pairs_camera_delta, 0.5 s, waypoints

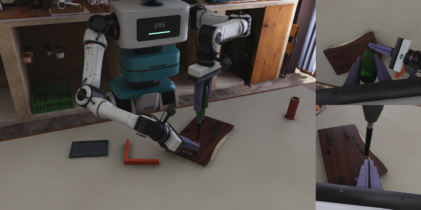R 143 160 1131, 72 35 60, 42 48 -77, 2. L 155 3 1056, -2 86 51, -71 35 -61, 32. Base. Camera 774, 2 -85 -52

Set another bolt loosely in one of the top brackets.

R: position x=+1 y=-1 z=+0 rotation rx=+0.1 ry=+0.0 rz=+0.0 grip=-2 | L: position x=+1 y=-1 z=+0 grip=-32 | base forward=+0 left=+0 turn_left=+0.0
